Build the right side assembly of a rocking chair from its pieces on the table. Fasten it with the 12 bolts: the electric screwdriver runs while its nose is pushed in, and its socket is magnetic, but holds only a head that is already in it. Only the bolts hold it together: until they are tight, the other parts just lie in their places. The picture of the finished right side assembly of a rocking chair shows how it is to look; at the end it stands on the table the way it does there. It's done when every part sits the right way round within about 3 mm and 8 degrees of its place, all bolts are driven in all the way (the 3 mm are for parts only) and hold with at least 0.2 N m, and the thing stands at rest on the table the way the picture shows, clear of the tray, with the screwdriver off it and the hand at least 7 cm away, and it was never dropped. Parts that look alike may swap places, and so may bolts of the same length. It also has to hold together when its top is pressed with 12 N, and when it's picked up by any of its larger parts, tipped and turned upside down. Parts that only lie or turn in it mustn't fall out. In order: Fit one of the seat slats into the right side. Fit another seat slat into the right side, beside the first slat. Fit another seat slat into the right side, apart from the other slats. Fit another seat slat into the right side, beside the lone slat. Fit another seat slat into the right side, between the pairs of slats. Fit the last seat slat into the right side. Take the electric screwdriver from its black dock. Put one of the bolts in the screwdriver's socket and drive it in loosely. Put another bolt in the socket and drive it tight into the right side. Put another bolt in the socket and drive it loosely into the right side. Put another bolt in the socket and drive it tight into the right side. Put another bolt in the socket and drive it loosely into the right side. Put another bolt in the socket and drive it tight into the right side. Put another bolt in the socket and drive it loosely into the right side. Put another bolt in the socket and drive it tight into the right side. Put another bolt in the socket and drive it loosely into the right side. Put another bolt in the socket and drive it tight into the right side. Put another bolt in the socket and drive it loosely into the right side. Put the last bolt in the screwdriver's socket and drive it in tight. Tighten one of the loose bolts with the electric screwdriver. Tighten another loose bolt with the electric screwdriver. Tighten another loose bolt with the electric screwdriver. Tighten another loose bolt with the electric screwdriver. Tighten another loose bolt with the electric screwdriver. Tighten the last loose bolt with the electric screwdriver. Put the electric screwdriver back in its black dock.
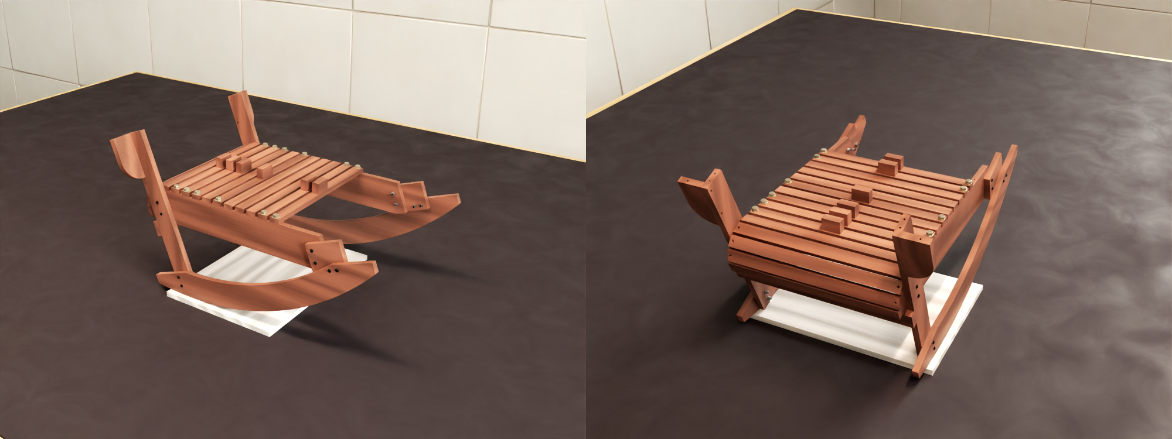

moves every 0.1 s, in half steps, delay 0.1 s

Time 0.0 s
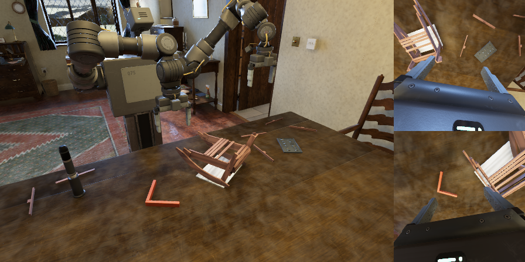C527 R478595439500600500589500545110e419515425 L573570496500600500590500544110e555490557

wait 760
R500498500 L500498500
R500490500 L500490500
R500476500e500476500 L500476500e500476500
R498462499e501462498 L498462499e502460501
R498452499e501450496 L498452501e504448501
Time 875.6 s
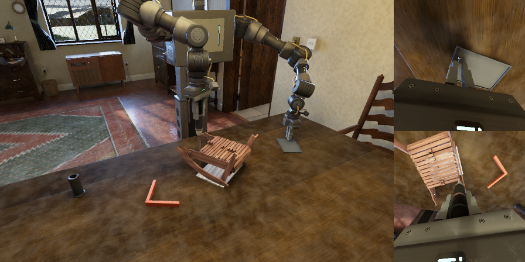C527 R502589451501600500441500420030e449491465 L631658524500600500505500400010e646554572

hold
R498500501
R498500501
R499500502
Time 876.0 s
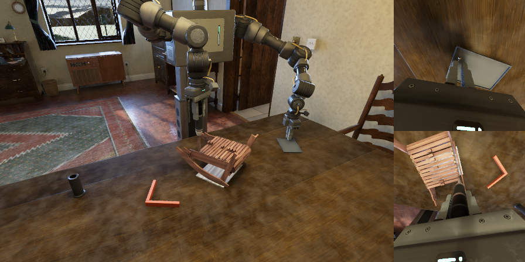C527 R502589451501600500441500420030e449491465 L631658524500600500505500400010e646554572

hold
hold
R499500502
hold
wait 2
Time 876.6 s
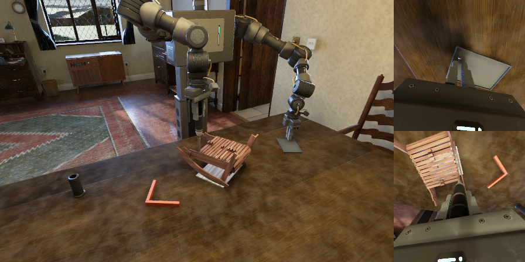C527 R502590451501600499441500420030e449491465 L631658524500600500505500400010e646554572

hold
hold
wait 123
R500502500 L498504499498502499500
L498508499499506498500
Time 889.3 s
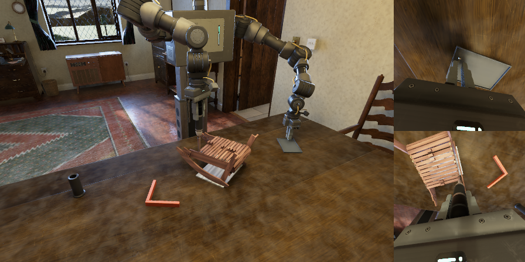C527 R502590451501600499441500420030e449491465 L631658524500600500505500400010e646554572

R500504500 L500510500
R500506500 L501508498
R500508500 L500508500500502500500
L500508500
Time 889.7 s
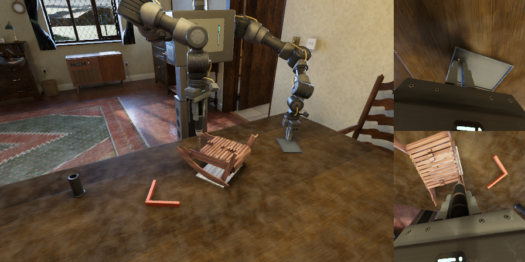C527 R502590451501600500441500420030e449491465 L631659523501600500503500400010e645555571

R499506502 L500506500
L500506500
hold
L500504500
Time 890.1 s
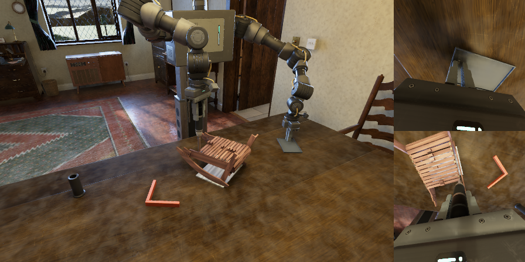C527 R502590451501600499441500420030e450491465 L631661523501600500502500400010e645555571

R498506499
hold
hold
R500506500
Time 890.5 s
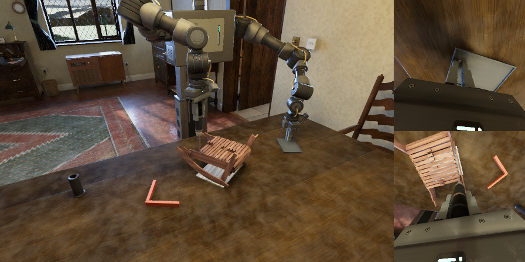C527 R502591451501600499441500420030e449492464 L631661523501600500502500400010e644555571

hold
hold
hold
hold
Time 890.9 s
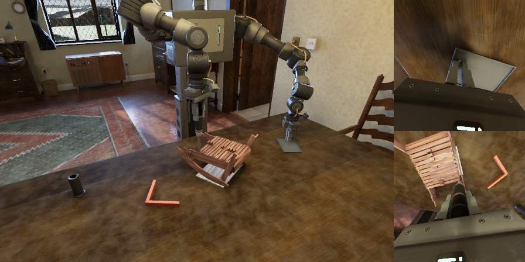C527 R502591451501600499441500420030e449492464 L631661523501600500502500400010e644555571

hold
hold
hold
hold
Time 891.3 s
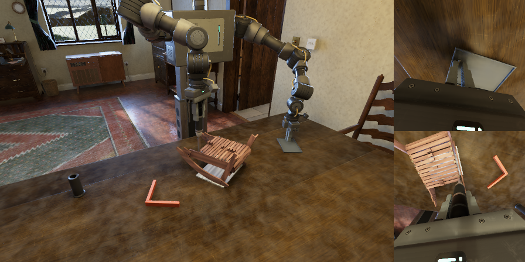C527 R502591451501600499441500420030e449492464 L631661523501600500502500400010e644555571

hold
hold
hold
hold
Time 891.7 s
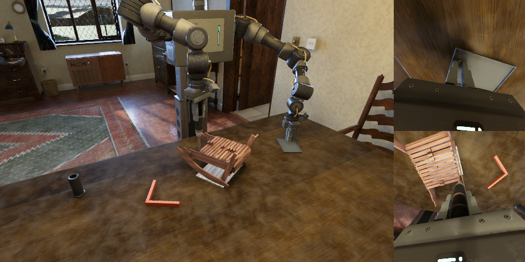C527 R502591451501600499441500420030e449492464 L631661523501600500502500400010e644555571

hold
hold
hold
hold
hold
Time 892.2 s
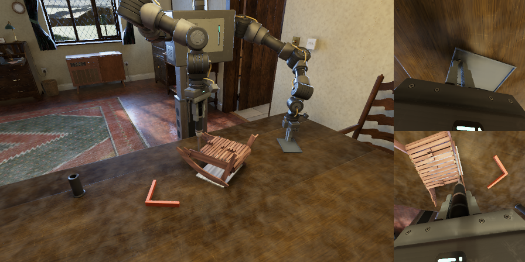C527 R502591451501600499441500420030e449492464 L631661523501600500502500400010e644555571

hold
R500502500 L500500500500500500490
R500498500
R492498498504500495500
R475500493507500483500
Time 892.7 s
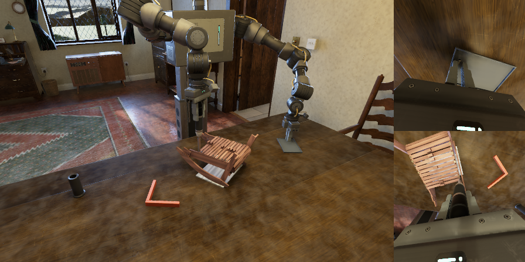C527 R502590451501600499441500420030e449492465 L631661524501600500502500400008e644555571

R460502489508500471500
R454506487510500465500
R454508487512500466500
R458512486511500470500 L500496500
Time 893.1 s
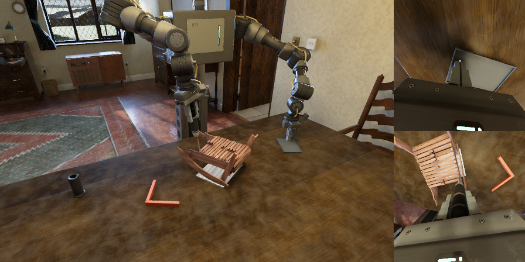C527 R496591449518598504442514420030e431495465 L631661523501600500502500400002e645555571

R460514487511500470500 L502490501
R462516487511500470500 L502484501
R467516491507500475500 L500486500
R481508495504500487500
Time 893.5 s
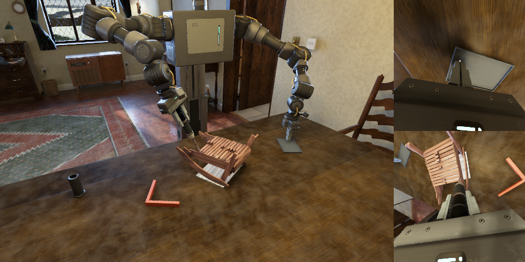C527 R488593446538592511446531422030e411504470 L631660523501600500502500400002e645554572

R494500498 L501498498
R502494501
R501488502
R498480501
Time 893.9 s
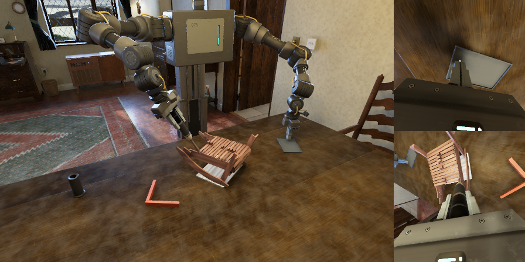C527 R484594445546588513450538422030e407506471 L631658523501600500502500400002e645554572

R490472497
R485468496
R483454495e485470510
R484430498499500502500
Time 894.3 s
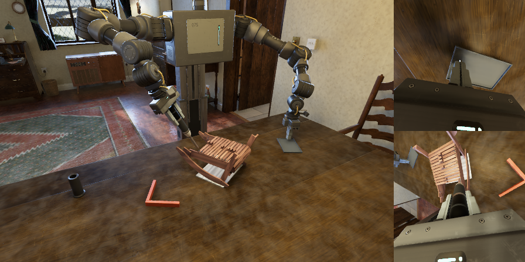C527 R483590445545588513449538422030e406504472 L630658523501600500502500400002e645554572

R500414506
R528422525499500504500
R558436537499500504500
R575452542499500504500
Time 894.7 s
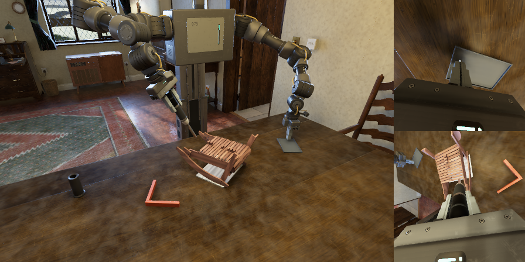C527 R483575446544589513449536422030e404495474 L630658523501600500502500400002e645553571

R583460544499500504500e554466486
R585464547499500504500
R584462548499500504500
R583460550
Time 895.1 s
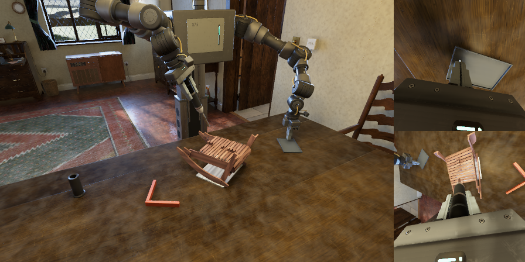C527 R497568454541590512447534422030e415489471 L631658523501600500502500400002e645554572

R582462550499498502500
R582462548499498502500e578464495
R582460548499500504500
R579460551499500504500
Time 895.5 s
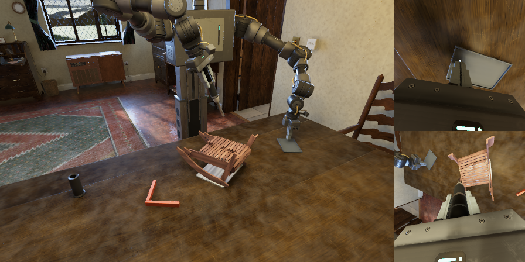C527 R514560464539591511447532422030e430482469 L631658523501600500502500400002e645554572

R577460551
R572464547499500502500
R561470540499500502500
R546478529499500502500
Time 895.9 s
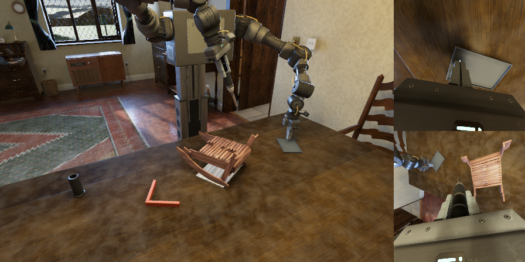C527 R533552475536593510446530421030e446475470 L631658523501600500502500400002e645554572

R527486516
R511492505
hold
hold
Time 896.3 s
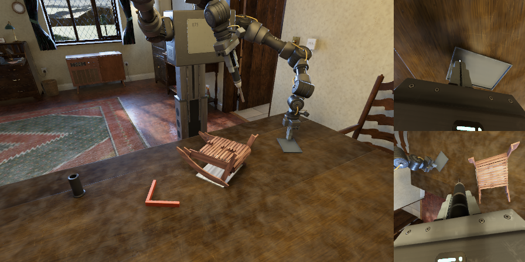C527 R540549479535593510446529421030e453473471 L631658523501600500502500400002e645554572

hold
R499498502
hold
hold
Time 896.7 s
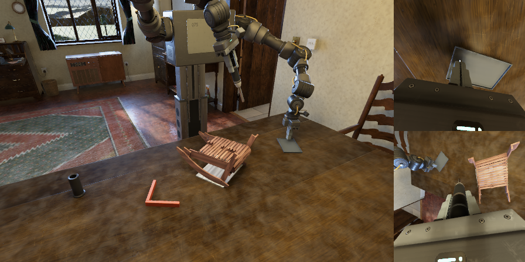C527 R539549479535593510446529421030e453473471 L631658523501600500502500400002e645554572

hold
hold
hold
hold
hold
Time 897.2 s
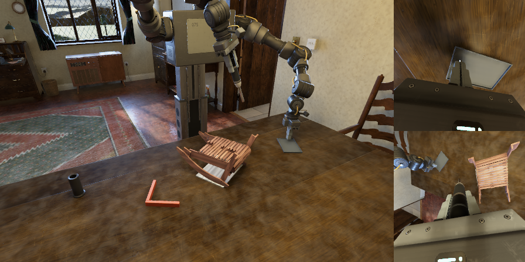C527 R540549479535593510446529421030e453473471 L631658523501600500502500400002e645554572

hold
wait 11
L498490499
L496476499499502502500
L483464493493518504500
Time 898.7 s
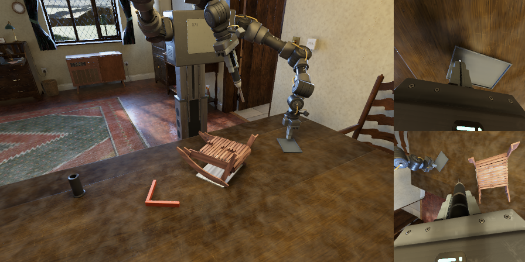C527 R540549479535593510446529421030e453473471 L630658523501600500502500400002e646554572

L464458486483540508500
L448456479475558508500
L439454473469568508500
L433452471465572507500
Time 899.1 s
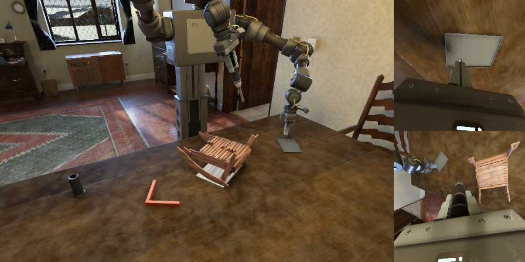C527 R540549479535593510446529421030e453473471 L622648520494599488472487405002e649549576

L434448469462572502500
L434448469461570497500
L433450471460568495500
L435448471457566492500
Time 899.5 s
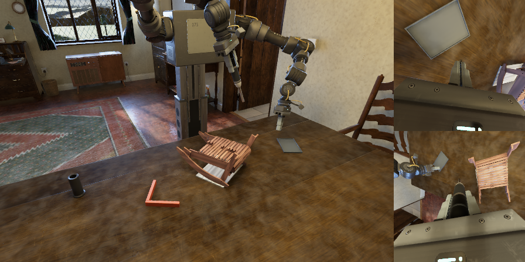C527 R540549479535593510446529421030e453473471 L609638513483593468430466437002e653546582

L435446471453566489500
L435444471452564485500e505496518
L433444473451562482500
L433446471448558479500
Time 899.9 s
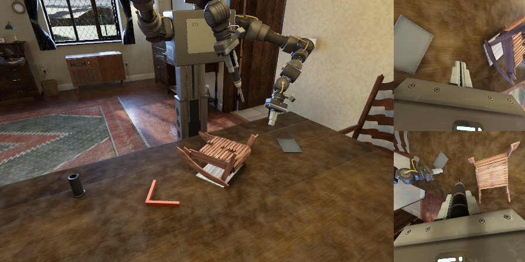C527 R540549479535593510446529421030e453473471 L595627508472582450409461488002e654546586

L433448471446556477500
R506502508 L435446473445552472500
R515508519 L435446473444548470500
R529520537e536502504 L436448476444544470500e490526497
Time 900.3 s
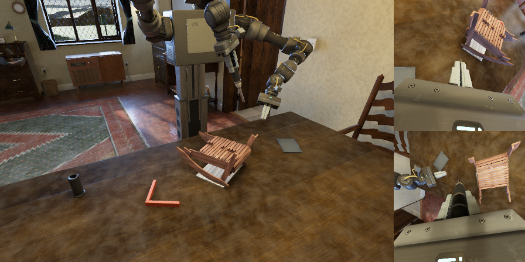C527 R540549480535593510446529421030e454473471 L582616502463566435408483535002e653548588

R541530555 L438450476444540470500
R543534556 L451458482454532472500
R538534548500500500500 L466468486466522480500
R528530533 L479480492480512488500
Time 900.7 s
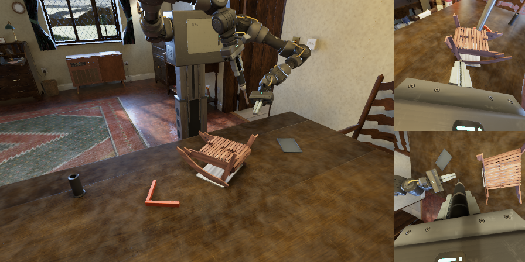C527 R547555489535593510446529421030e463475472 L571607498457551426419514557002e651554587

R519528520
R512524510
R509520505
R507514504
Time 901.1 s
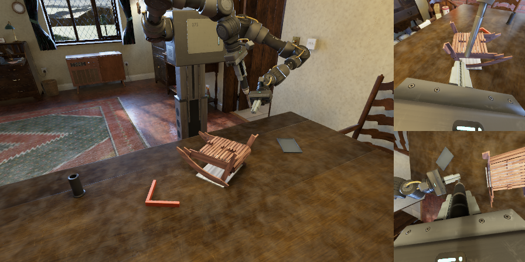C527 R552562494535593510445529421030e470479471 L569605497455546424423523559002e650555586

hold
L499500502498500499500
hold
hold
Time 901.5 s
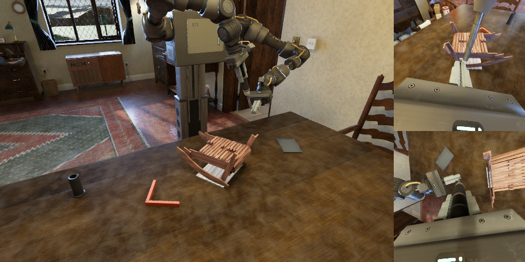C527 R553563494535593510445529421030e472480471 L569605497455546423423524559002e650555587

hold
hold
R500498500
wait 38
L499500504
L496500505
